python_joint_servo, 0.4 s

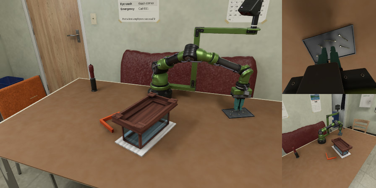R joints -45 59 58 84 151 -79 115, 82 488 40, -2 -1 -100, -33 94 0, 12. Camera 1206 332 625, -84 -33 -43, -35 94 -3
arm.servo_j([-0.790, 1.027, 1.017, 1.462, 2.637, -1.378, 2.004])
arm.gripper.move(0.012)

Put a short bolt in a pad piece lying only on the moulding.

arm.servo_j([-0.804, 1.069, 1.010, 1.442, 2.606, -1.376, 2.027])
